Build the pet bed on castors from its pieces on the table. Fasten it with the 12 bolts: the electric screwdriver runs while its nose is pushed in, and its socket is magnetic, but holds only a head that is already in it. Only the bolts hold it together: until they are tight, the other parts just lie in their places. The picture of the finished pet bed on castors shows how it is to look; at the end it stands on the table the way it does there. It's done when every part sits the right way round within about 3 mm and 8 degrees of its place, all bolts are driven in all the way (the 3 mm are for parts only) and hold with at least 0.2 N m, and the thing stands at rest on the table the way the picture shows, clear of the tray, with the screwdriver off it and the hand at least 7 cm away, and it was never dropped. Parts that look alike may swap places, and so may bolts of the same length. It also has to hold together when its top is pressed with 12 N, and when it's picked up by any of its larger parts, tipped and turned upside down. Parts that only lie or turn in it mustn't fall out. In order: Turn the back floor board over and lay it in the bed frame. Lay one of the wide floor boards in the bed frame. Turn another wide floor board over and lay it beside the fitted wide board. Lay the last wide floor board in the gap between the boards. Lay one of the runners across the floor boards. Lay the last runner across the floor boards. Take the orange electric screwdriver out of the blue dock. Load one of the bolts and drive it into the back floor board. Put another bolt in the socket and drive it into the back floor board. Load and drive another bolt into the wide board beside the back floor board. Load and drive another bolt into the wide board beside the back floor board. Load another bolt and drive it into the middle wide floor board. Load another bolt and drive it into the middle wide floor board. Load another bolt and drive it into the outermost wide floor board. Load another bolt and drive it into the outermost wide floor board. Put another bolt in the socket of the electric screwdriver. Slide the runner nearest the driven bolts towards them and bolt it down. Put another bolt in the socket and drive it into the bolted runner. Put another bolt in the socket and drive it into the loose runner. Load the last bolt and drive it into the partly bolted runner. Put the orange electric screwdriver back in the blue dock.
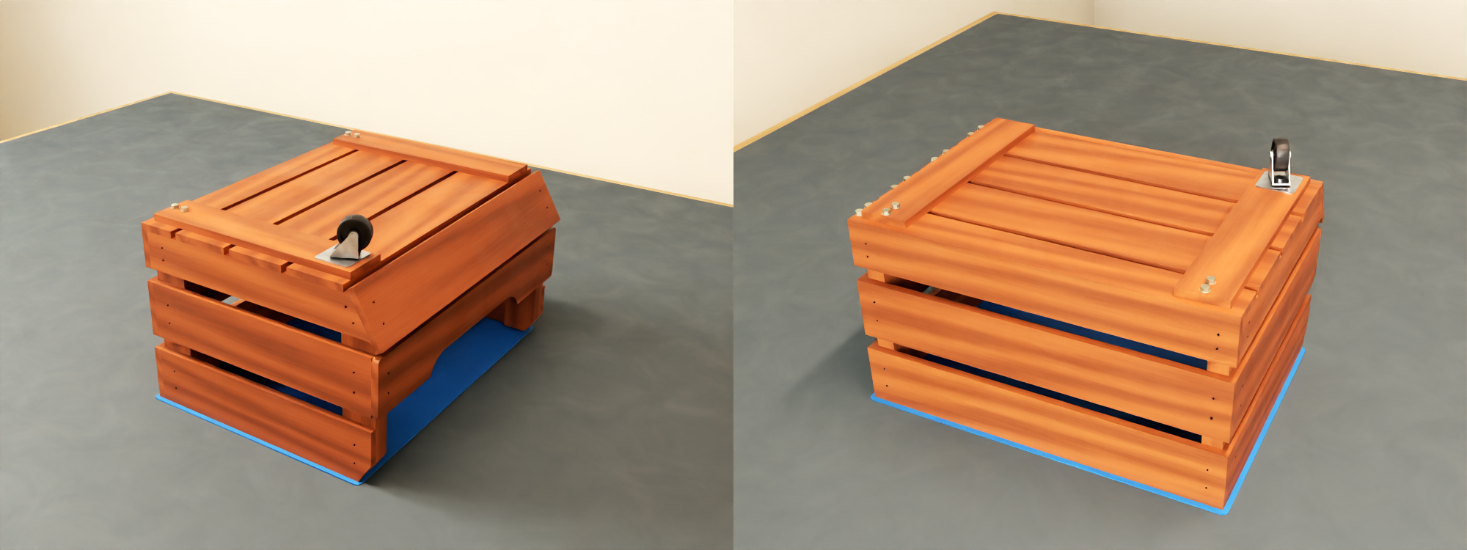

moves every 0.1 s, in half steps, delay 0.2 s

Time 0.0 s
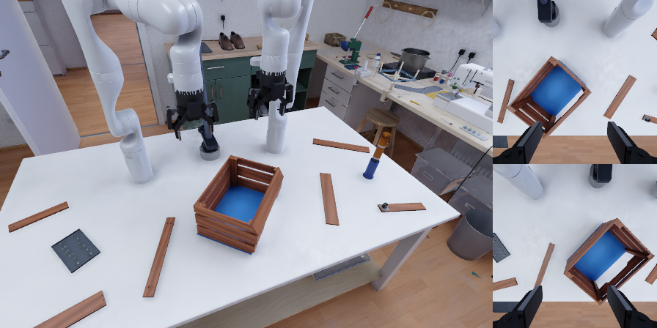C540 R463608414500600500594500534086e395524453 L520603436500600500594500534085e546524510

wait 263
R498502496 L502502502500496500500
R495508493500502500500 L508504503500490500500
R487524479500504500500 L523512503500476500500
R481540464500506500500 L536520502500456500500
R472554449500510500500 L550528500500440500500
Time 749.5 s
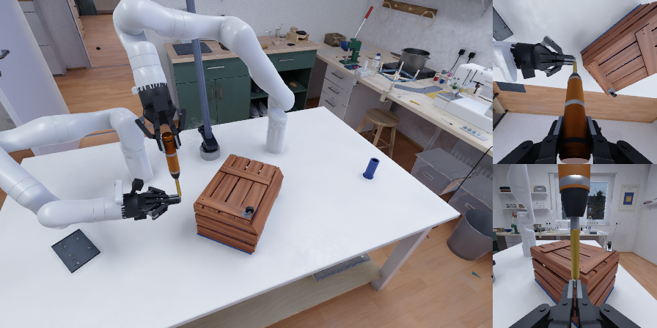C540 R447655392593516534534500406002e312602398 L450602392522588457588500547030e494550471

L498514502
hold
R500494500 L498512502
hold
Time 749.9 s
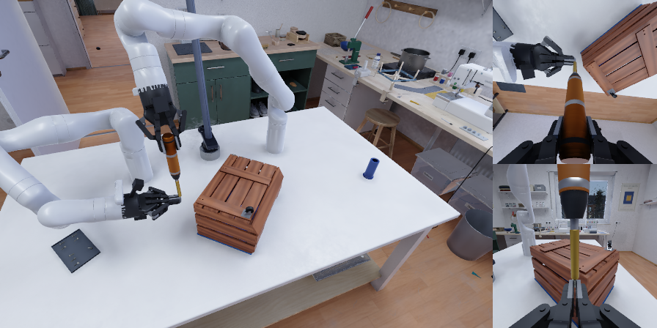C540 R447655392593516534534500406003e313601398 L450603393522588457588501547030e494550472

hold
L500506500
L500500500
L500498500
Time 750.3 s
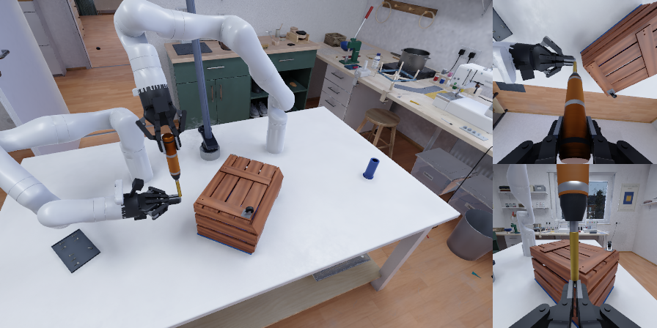C540 R447654392593516534534500406003e312601398 L450603393523588457588500547030e494550471

hold
hold
hold
hold
hold
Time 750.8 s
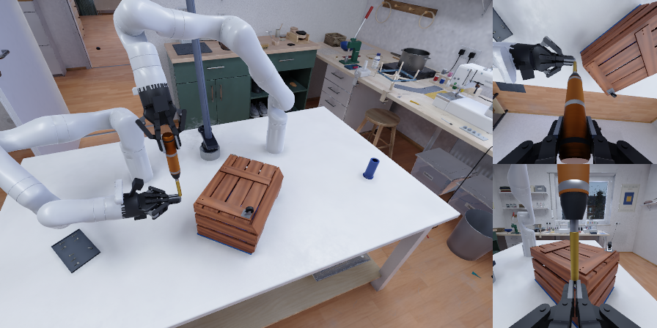C540 R447654392593516534534500406002e312601398 L450602393523588457588500547030e494551471

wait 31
R500500500500500498514
R500500500500500498506
hold
hold
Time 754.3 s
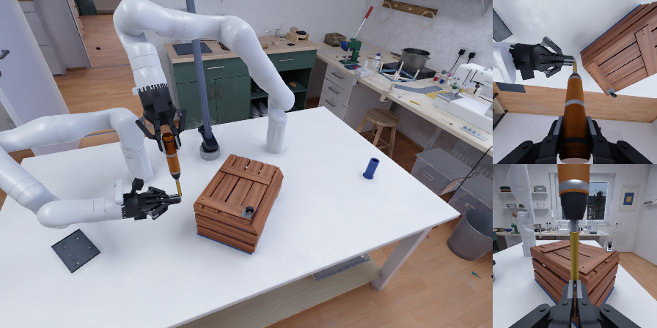C540 R447654392593515534534499406014e312602398 L450602393523588458588499547030e493551471

hold
hold
hold
hold
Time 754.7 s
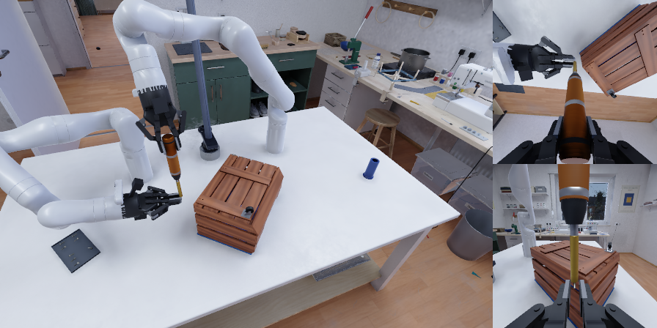C540 R447654393593515534534499406012e312602398 L450603393523588458588499547030e493551471

hold
hold
hold
hold
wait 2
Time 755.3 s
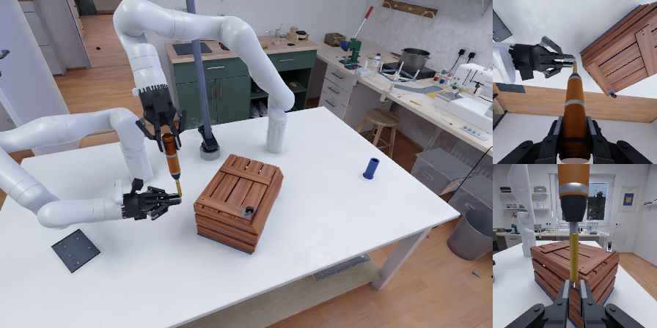C540 R447654392593515534534499406012e312602398 L450603393523588458588500547030e493551471

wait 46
R498498498
R496498497
R483500490500500502500
R468502486499500504500 L500496500
R449510480491500511500 L509494509
R435518478482498520500 L523492521
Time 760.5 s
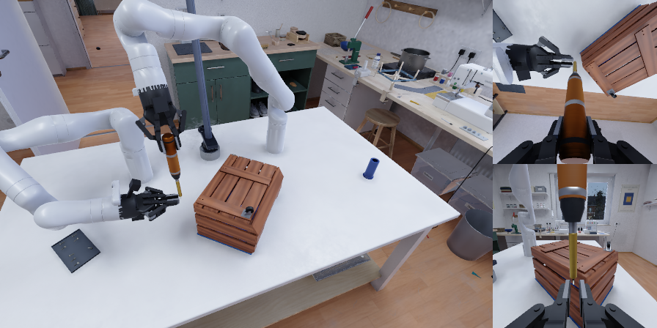C540 R444654391593516534534500406012e312601398 L450602393523588458588500547030e493551471

R426524475479496527500 L537490538
R428530475478494531500 L549494552
R426536475476494533497 L558498565
R420538474472492536500 L567500572
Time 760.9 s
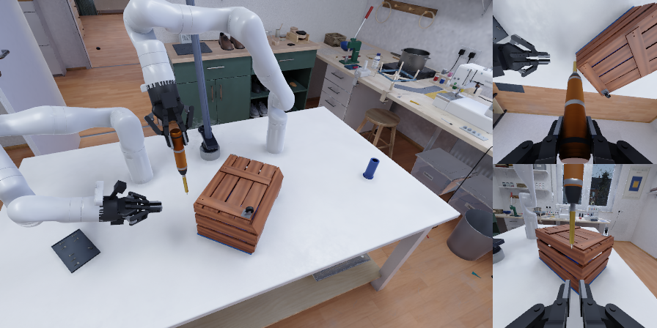C540 R430658386589534532536494407012e311590405 L456601398523588457588500547030e499545475

R412538473472490538500 L572498578
R406538469473490540500 L573498582
R404540470473488542500 L575496583502500500500
R402540470471488544500 L575494585
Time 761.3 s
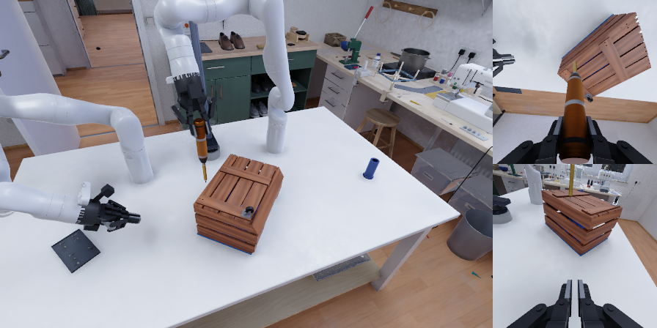C540 R409667380572564526545486412008e317571414 L472602416522588457588500547030e520530493

R402538470473486544500 L581492587500500500500
R404536470475486543500 L581494585
R407534467475484545500 L581494581
R404534470476484547500 L570498576
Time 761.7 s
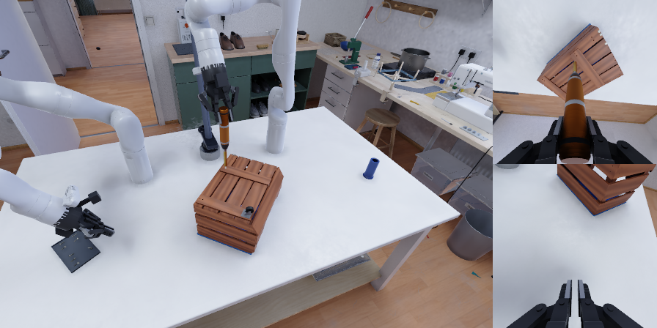C540 R388676373547587517557485419008e325559418 L489601434522587456589501546030e537524512

R401534468477484545500 L561500569
R407536469481484543500 L545508551
R422538471483486540500 L527512535
R447536476488490530500 L512512517
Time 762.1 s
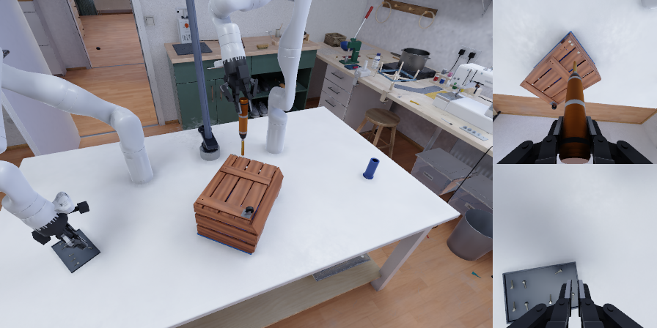C540 R370682368520598507568492427008e333552418 L502602447522587456589501546030e547523525

R468530486492492519500 L503506506
R487520494495496511500 L500502500
R500512498
hold
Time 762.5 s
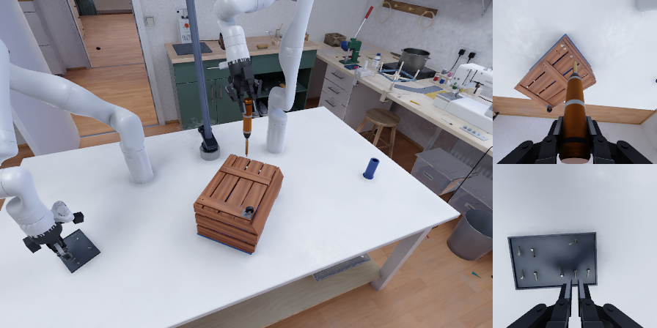C540 R359690363501600500574500433008e341551413 L504604450522588457589500546030e550523530

hold
hold
hold
R500500500
hold
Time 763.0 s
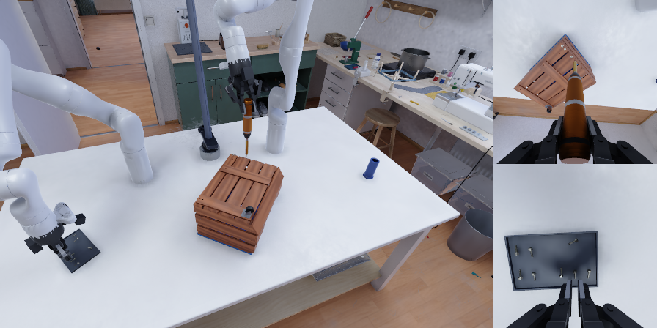C540 R360690363500600500574500433008e342550412 L504604450522588457589500546030e550523530

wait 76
R500502500
R498508498500498500500 L500502498
R498514498500496500500 L500504498
R500518496500494500500 L502506500
R500518498 L502506500
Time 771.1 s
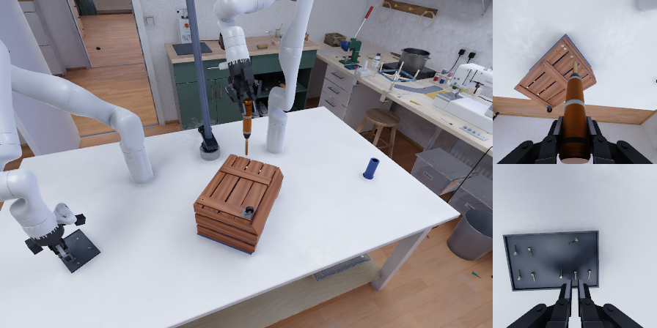C540 R359691363500600500575500433008e342551412 L504605450522588457589500546030e550523530

R500516500 L500506500
R500510500 L500504502
R502506500 L500504502
R500504502 L500504502
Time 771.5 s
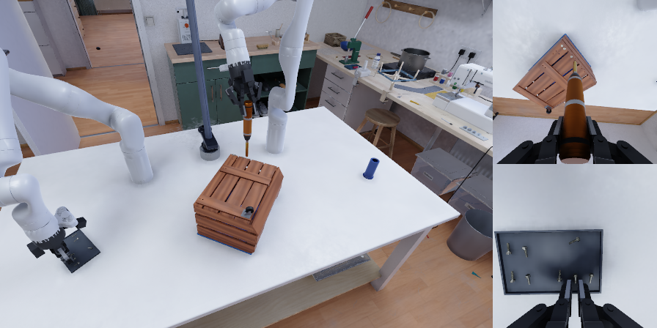C540 R359695363500600500576500435008e341553409 L505606450522588457589500547030e550523529

R500504502
R500504500
hold
hold
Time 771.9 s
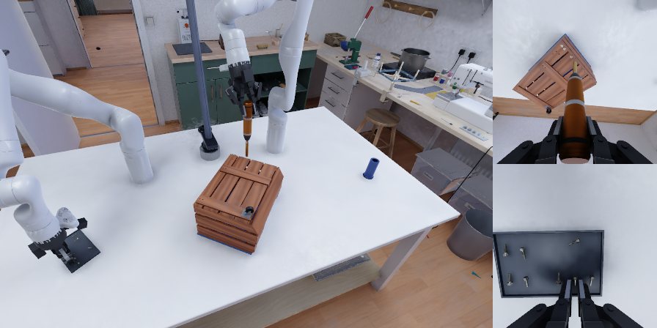C540 R359696363500600500576500435008e341554408 L505606450522587457589501546030e550523530

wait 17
R500502500
hold
hold
hold
hold
hold
hold
L500500500
L500496500
hold
L498496498
L498498498
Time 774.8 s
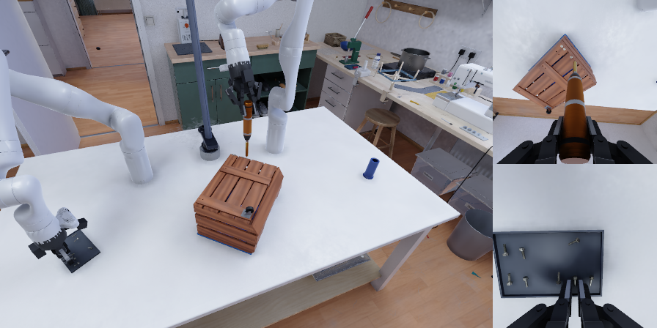C540 R359696363500600500576500435008e341554408 L505606450522588457589500546030e550523529

L498502500
L500504500
L500504500
hold
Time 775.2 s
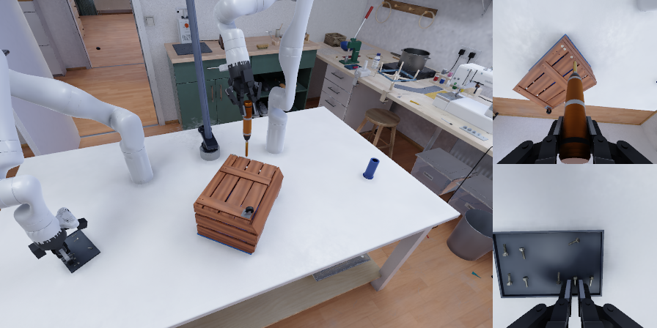C540 R359696363500600500576500435008e341554408 L504606450522588457589500546030e550523529

hold
hold
hold
hold
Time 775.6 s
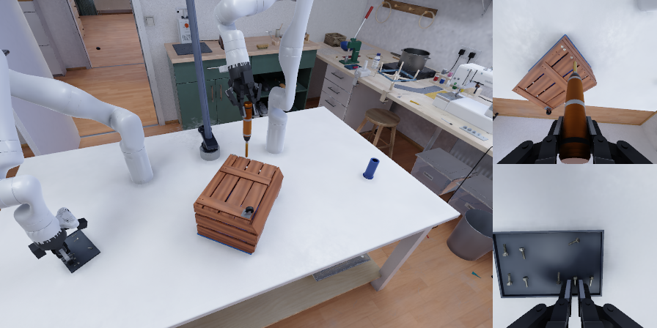C540 R359696363500600500576500435008e341554408 L504607450522588457589500546030e550523529

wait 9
L500500502
L500502502
L500502502
L500504500
L500506500
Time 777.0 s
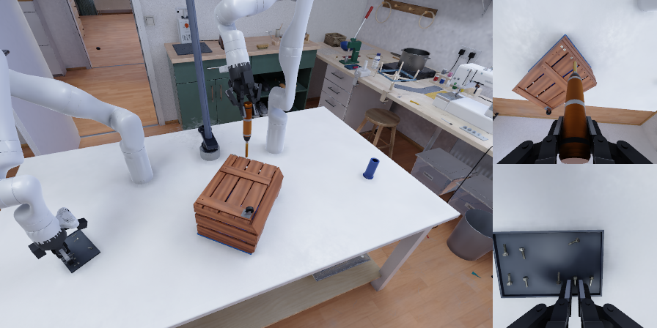C540 R359696363500600500576500435008e341554408 L504607450522588457589500546030e550523529

L500506500
L502506502
L502508502
L502510502
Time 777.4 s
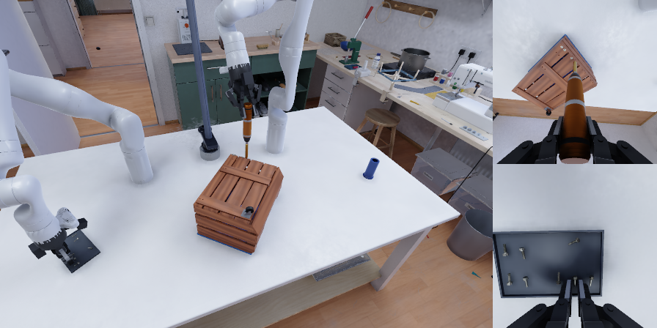C540 R359696363500600500576500435008e341554408 L504608450522588457589501546030e550523529

L500512502
L500512502
hold
hold
